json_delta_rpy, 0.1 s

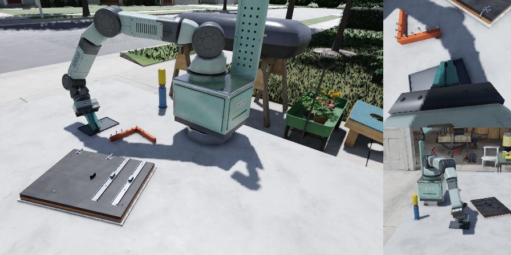R 310 -371 21, 10 70 -70, 99 -15 0, 6. Camera 778 489 527, -70 -53 -48, -61 79 3

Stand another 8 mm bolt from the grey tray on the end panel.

{"arm": {"position": {"x": 0.0, "y": 0.0, "z": 2.0}, "grip": 0.04}}
